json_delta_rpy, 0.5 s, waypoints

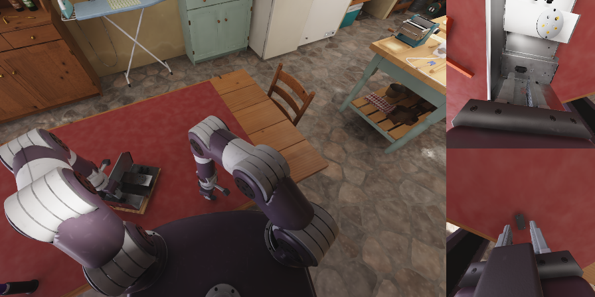R 333 13 824, 0 0 -100, 89 -46 0, 39. L 353 426 895, -1 1 -100, -29 -96 0, 27. Base. Camera 12 -6 1713, 53 -7 -84, -13 -99 0

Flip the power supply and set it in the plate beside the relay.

{"right": {"position": {"x": -1.7, "y": 2.2, "z": -6.0}, "rotation": {"roll": 0.3, "pitch": 0.0, "yaw": 0.1}}, "left": {"position": {"x": 0.1, "y": -0.4, "z": 0.3}, "rotation": {"roll": -0.2, "pitch": -0.2, "yaw": 0.7}}, "base": {"forward": 0.0, "left": -0.5, "turn_left": 0.0}}
